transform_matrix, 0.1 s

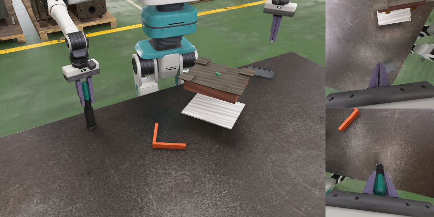R 425 -508 135, 0 -1 -100, 26 -97 1, 27. L 399 390 263, 0 1 -100, -76 -65 -1, 2. Base. Camera 1434 -548 802, -76 28 -59, 34 94 0
right matrix: 0.965 0.261 0.002 0.425 0.261 -0.965 -0.010 -0.508 -0.001 0.010 -1.000 0.135; gripper: 0.027
left matrix: 0.646 -0.764 -0.004 0.399 -0.764 -0.646 0.013 0.390 -0.012 -0.005 -1.000 0.263; gripper: 0.002
base: 0.000 0.000 0.000

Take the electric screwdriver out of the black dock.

right matrix: 0.965 0.262 0.003 0.426 0.262 -0.965 -0.004 -0.507 0.001 0.005 -1.000 0.148; gripper: 0.000
left matrix: 0.646 -0.764 -0.004 0.399 -0.764 -0.646 0.012 0.390 -0.012 -0.005 -1.000 0.263; gripper: 0.000
